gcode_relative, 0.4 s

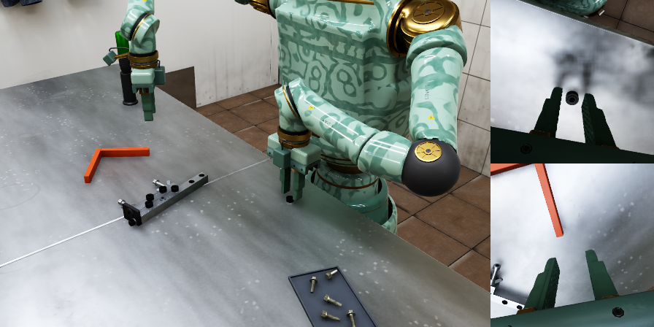R 477 -247 111, -1 0 -100, -59 -81 1, 34. L 342 130 25, 0 1 -100, -7 100 1, 26. Base. Camera 951 760 613, -52 -68 -51, -79 61 0

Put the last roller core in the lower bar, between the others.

T2 G91 G1 X0.3 Y1.3 Z-8.4
